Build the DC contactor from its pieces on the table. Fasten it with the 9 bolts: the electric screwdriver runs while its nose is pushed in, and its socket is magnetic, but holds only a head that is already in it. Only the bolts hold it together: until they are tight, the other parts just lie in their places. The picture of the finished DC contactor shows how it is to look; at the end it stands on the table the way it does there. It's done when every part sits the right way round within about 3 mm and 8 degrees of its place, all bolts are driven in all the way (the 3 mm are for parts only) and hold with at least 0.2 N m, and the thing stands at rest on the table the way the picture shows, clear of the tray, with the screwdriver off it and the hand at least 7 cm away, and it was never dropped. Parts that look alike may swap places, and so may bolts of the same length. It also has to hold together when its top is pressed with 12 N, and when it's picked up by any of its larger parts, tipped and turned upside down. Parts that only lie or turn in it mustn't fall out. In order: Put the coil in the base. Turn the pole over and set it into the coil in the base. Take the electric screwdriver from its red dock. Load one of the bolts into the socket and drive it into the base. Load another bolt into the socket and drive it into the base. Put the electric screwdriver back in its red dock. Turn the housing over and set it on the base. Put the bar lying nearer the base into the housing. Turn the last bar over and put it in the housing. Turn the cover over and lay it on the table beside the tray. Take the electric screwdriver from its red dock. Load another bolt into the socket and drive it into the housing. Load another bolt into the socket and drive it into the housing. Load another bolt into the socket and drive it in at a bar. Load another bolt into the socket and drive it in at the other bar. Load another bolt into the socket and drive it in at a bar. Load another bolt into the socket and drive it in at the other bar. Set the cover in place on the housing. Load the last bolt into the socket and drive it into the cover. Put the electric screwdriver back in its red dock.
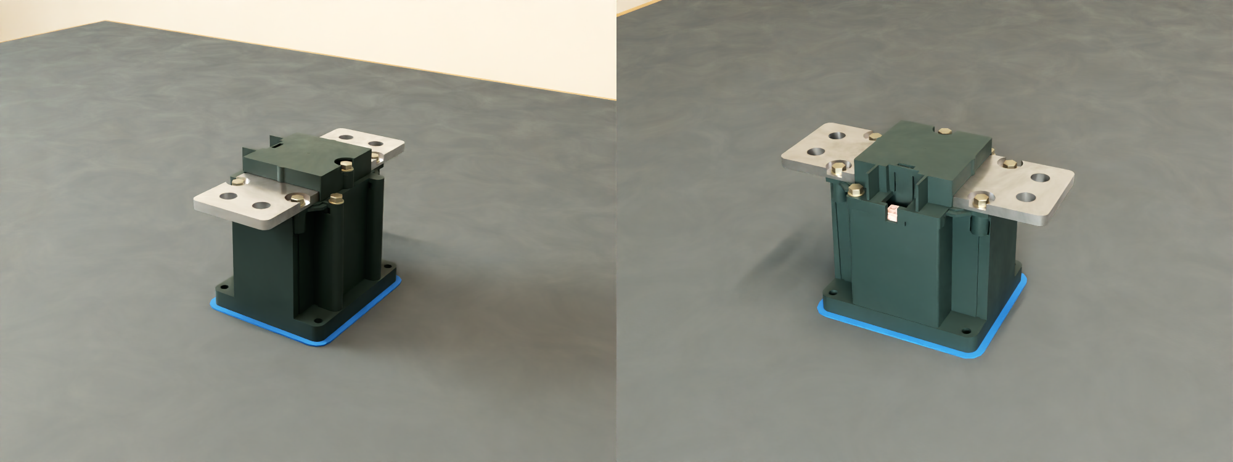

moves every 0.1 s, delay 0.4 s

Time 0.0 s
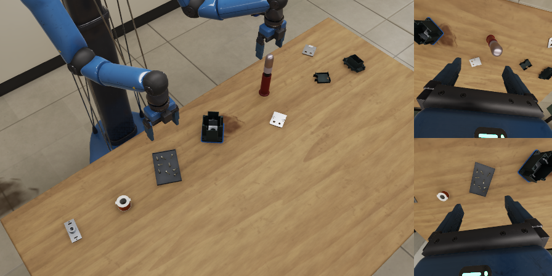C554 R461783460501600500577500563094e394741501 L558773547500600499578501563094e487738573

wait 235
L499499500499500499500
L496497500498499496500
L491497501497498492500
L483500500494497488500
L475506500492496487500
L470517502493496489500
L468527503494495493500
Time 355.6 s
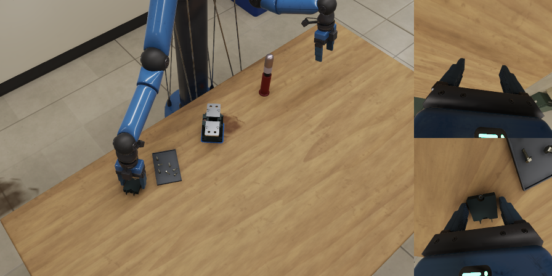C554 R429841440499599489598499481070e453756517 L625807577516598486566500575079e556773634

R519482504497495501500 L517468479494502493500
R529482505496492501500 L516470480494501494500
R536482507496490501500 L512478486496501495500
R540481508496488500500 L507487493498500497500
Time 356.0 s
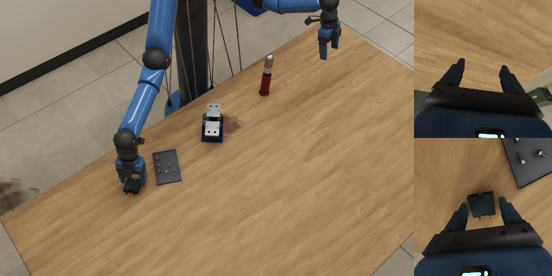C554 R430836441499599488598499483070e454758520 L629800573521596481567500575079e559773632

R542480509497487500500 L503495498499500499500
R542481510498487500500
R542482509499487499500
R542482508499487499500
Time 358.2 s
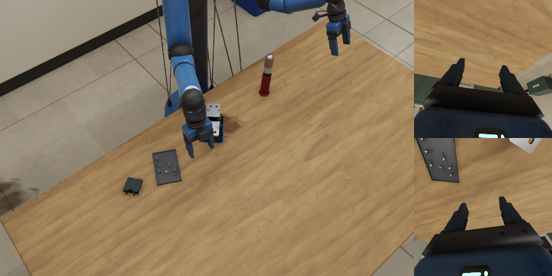C554 R493806454511598481587500549070e474769541 L635788565529592474568500573079e565772626

B493477500
B492472500
B490467500
B489462500
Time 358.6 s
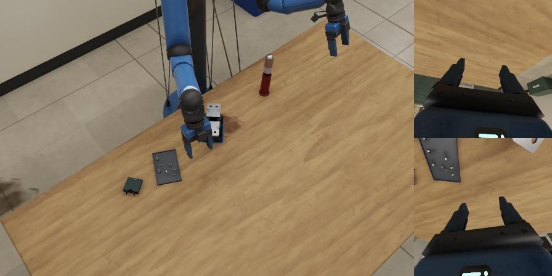C554 R491806453510598481587500549070e472769540 L633788564529592474568500573079e563772625

R500500500 B488459500
B487456500
B486453501
B485451501
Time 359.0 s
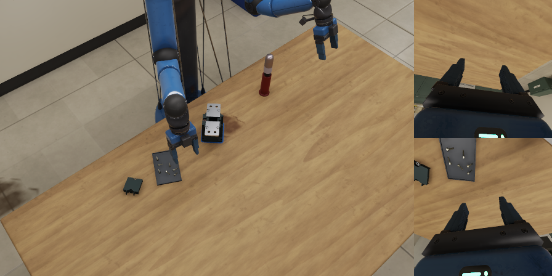C554 R478806447511598481587500549070e460769535 L620788558529592474568500573079e551772620

B485450500
B485450500
B486451500
B486453500
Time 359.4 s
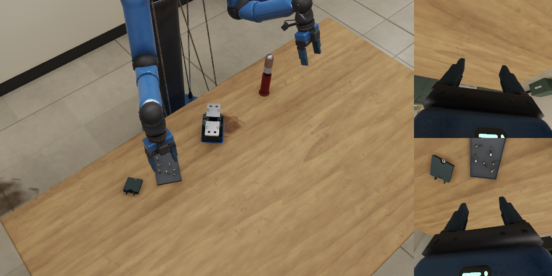C554 R459806439511598481587500549070e442769527 L600788551529592474568500573079e532772612

B487455500
B488458500
B489462500
B490467500
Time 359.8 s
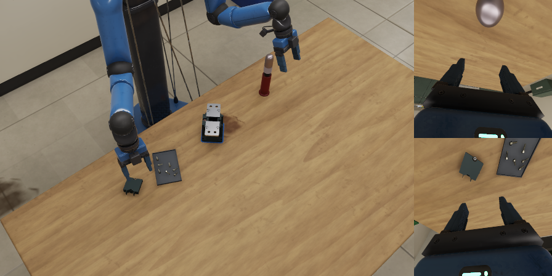C554 R437806430511598481587500549070e420769518 L579788541529592474568499573079e511772604

B491472500
B493477500
B495482500
B497489500
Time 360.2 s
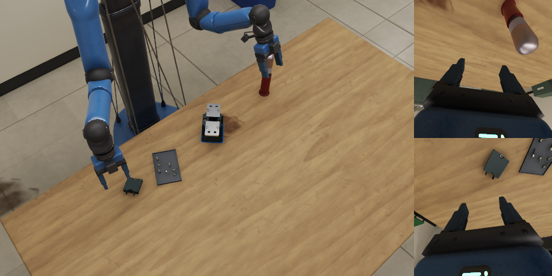C554 R419806422511598481587500549070e402769511 L561788534529592474568499573079e493772596

B498495500
hold
hold
hold
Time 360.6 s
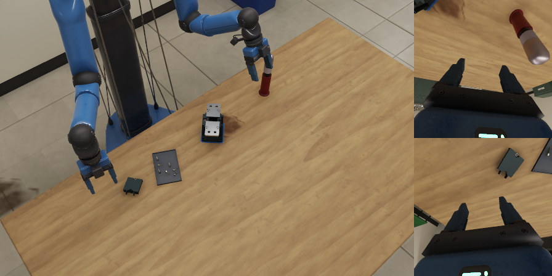C554 R410806419511598481587500549070e392769506 L552788530529592474568499573079e482772591

hold
hold
hold
hold
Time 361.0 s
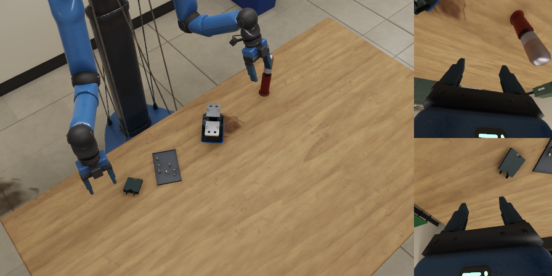C554 R410806419511598481587500549070e390769506 L552788530529592474568500573079e481772591

hold
hold
hold
hold
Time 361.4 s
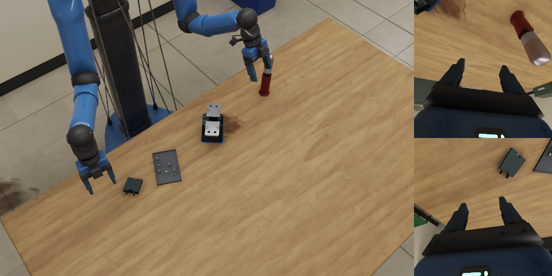C554 R410806418511598481587500549070e390769506 L551788530529592474568499573079e481772591

hold
hold
L500500500500500500495
L500497502499500499500
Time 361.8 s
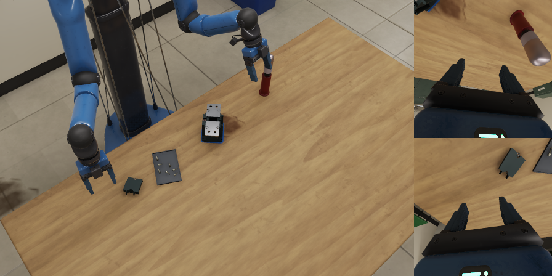C554 R410806419511598481587500549070e390769506 L552788530529592474568500573079e481772591

L501493504498500498491
L502487509497499496500
L505481516496499495497
L506481525495498494500
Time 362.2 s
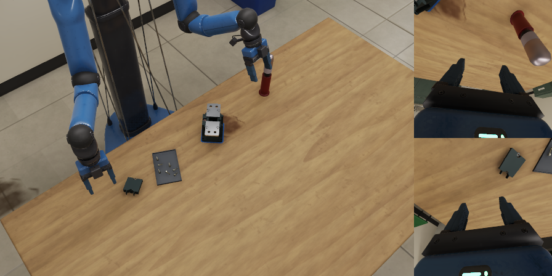C554 R410806419511598481587500549070e390769506 L552788530529592474568499573079e481772591

L507486533495497494500
L507495538497496495500
L506505540499495498500
L505515535501496501500
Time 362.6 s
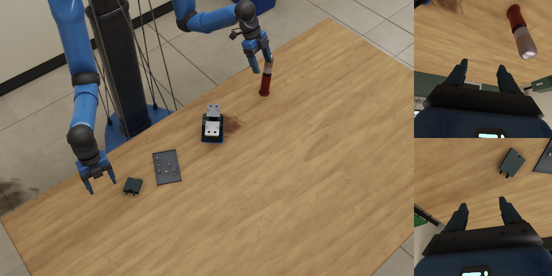C554 R410806418511598481587500549070e390769506 L553781536535588469567499574067e479772593

L505524528502496503503
L505527519502497504500
L504525511502498504500
L504518505
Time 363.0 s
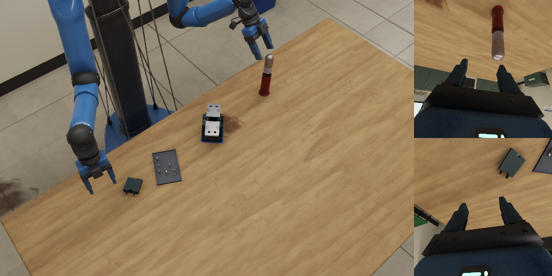C554 R410806419511598481587500549070e390769506 L556781552542585468562499578067e472773600

L503510501501500501503
L502504499500500501496
hold
hold
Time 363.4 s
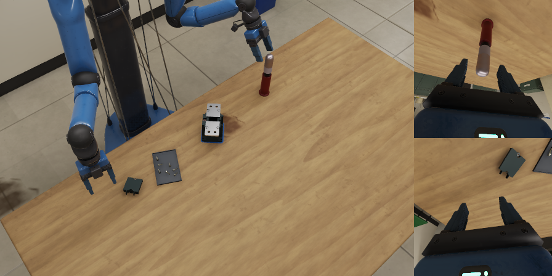C554 R410806419511598481587500549070e390769506 L558792560538588472559500581070e468773602

hold
hold
hold
hold
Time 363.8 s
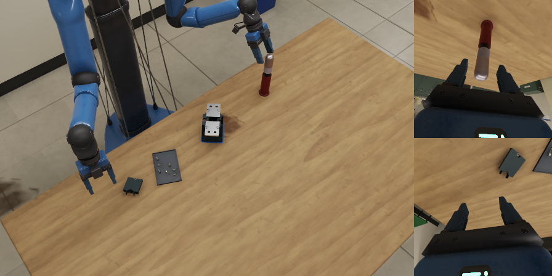C554 R410806419511598481587500549070e390769506 L559794559537588472559501581066e468773602

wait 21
L500501500
L500502499
L502505498
L504509497
L506512496
L507516495
L507518495
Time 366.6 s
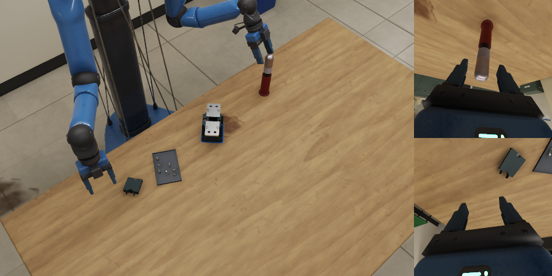C554 R410806419511598481587500549070e390769506 L559794559537588472559501581066e468773602

L507519495
L506516495
L505511496
L503507498
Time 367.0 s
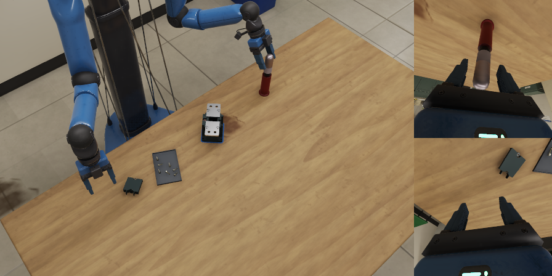C554 R410806419511598481587500549070e390769506 L562801557537589472559501581066e469773601

L502504499
hold
hold
L500499500500500499460
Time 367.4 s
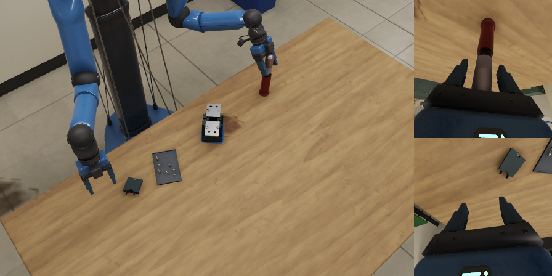C554 R410806419511598481587500549070e390769506 L565807555537589472559501581066e470773601

L500500500500500500460
L500500500500500500460
hold
hold
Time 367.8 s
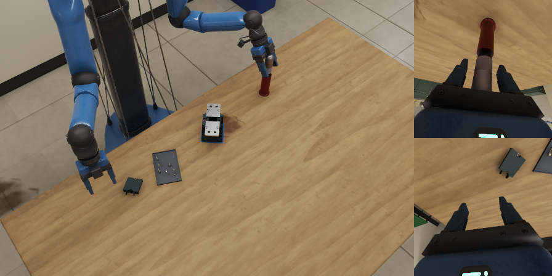C554 R410806419511598481587500549070e390769506 L565808555537588472559501581066e471773601

L500500501500500500460
L500500501500500500460
hold
hold
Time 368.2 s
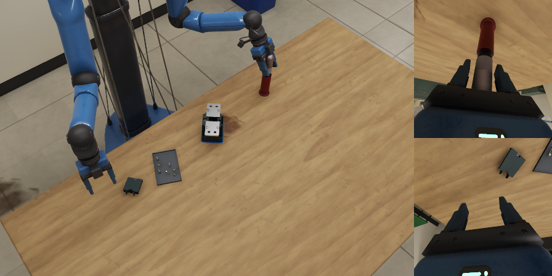C554 R410806419511598481587500549070e390769506 L565808555538588472559501581048e471773601

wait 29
R501500501500499500486 L500499501
R504502504500497501500 L500498500
R508504509500493501471 L500495500
R515507516500487502500 L500488500
R522511522500481503473 L500481500
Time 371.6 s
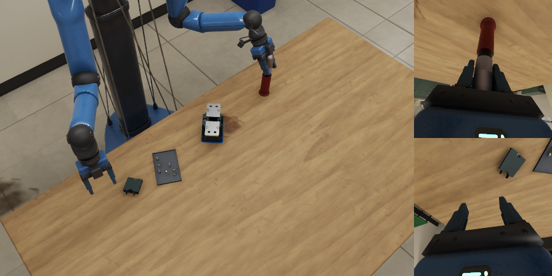C554 R410806418511598481587500549070e390769506 L565808555538588471559501581039e471773601

R528515527500476504500 L500472501
R530516529501473504485 L500465501
R530516529501472504500 L499462500
R530516529501471504495 L500459499
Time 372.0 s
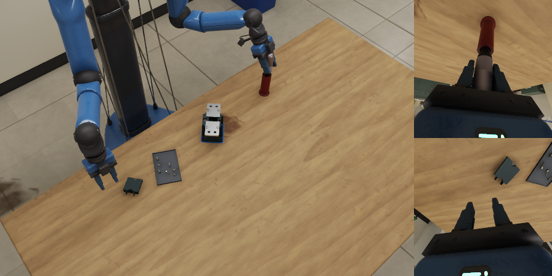C554 R415809424511598483578502562035e391769509 L565805555538588472559501581039e471773601

R531515530502471504500 L499458498500500499500
R531515530502471503500 L497459496499501498500
R530514530502470503500 L491464489498502497500
R529514530502470504500 L484470481498504496500
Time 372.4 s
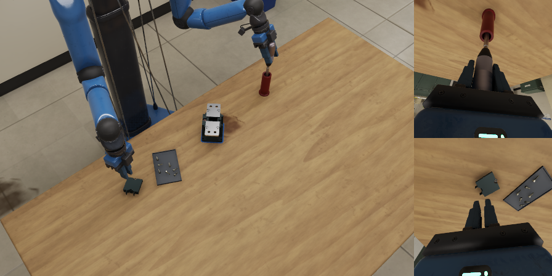C554 R429816436510599488546506589007e392771516 L565790555538588472559501581039e475773599

R529515529502471504500 L478476473497506495500
R528516527502472503500 L473481468496507496500
R524517523502476502500 L471486466497507497500
R518519518502481502500 L469490465497508498500
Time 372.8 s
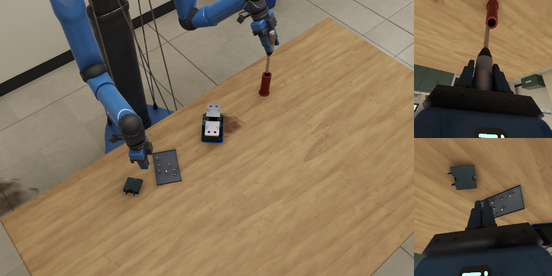C554 R443823450507600495501505600007e394771519 L562773551540586470561500579039e481772596

R511520511501488501500 L468493464497509498500
R505518505501495500500 L467494464498509499500
R502513502 L467494465498508500500
R500507500500500500500 L468495466498508500500
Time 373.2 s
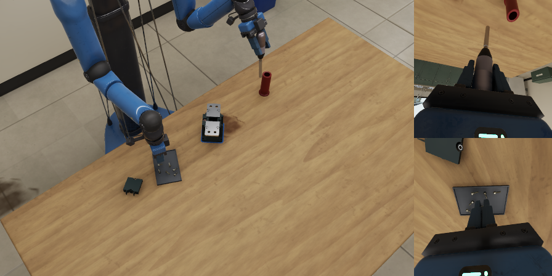C554 R454831461503600500461501592007e398771520 L550766537542582462569499573039e479772594

R499503500 L467497465498509500500
L467499464498508501500
L467500463499507501500
L467500463500507501500
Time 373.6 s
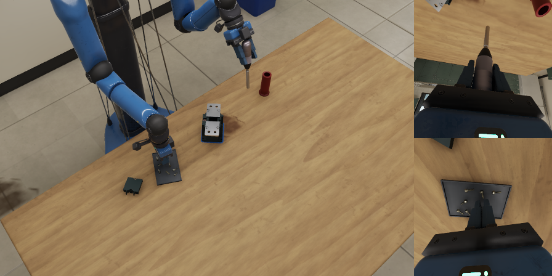C554 R457838463502600502454499589007e400771519 L536763521538581454577500564039e477772592

R500500500 L467501465500507502500
L468501466500507502500
L468503466501506502500
L468505466503505502500
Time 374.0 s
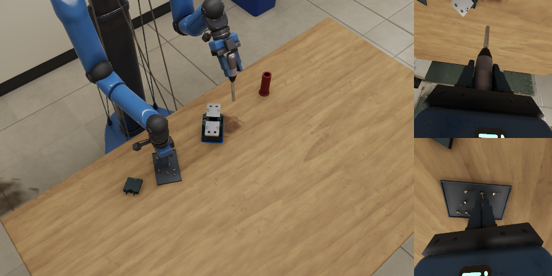C554 R457838463502600501454500589007e400771519 L521763505532580449584501554039e476772587

L468506467504505502500
L469508470504504501500
L473512474505503501500
L479514478506502501500
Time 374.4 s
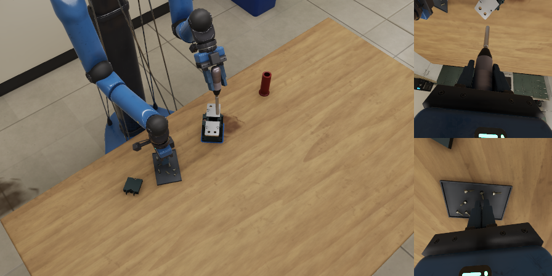C554 R457838463502600501454500589007e400771519 L507765490524582448589503546039e476770579

L486512486505502501500
L492508493503501501500
hold
hold
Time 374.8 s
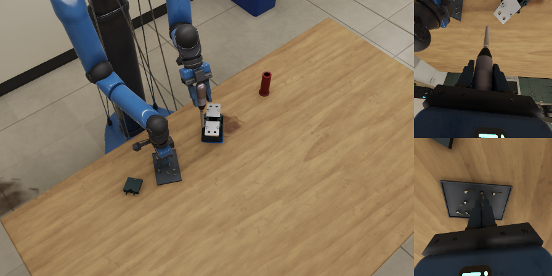C554 R457838463502600501454500589007e400771519 L494770477520586454591501542039e474767569

L500499501
hold
hold
hold
